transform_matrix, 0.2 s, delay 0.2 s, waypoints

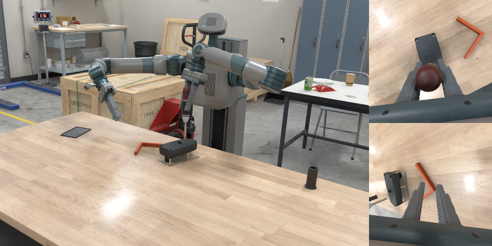R 580 -213 139, 12 66 -74, -36 -67 -65, 24. L 518 149 246, 30 -11 -95, -35 -94 0, 33. Camera 1917 1129 730, -78 -54 -31, -58 81 3
right matrix: 0.926 -0.359 0.117 0.580 -0.342 -0.669 0.659 -0.213 -0.158 -0.651 -0.743 0.139; gripper: 0.024
left matrix: 0.888 -0.346 0.304 0.518 -0.328 -0.938 -0.109 0.149 0.322 -0.003 -0.947 0.246; gripper: 0.033

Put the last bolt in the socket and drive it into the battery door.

right matrix: 0.530 -0.844 0.080 0.597 -0.773 -0.443 0.454 -0.298 -0.347 -0.303 -0.887 0.123; gripper: 0.027
left matrix: 0.889 -0.345 0.302 0.517 -0.326 -0.939 -0.113 0.150 0.322 0.002 -0.947 0.248; gripper: 0.015
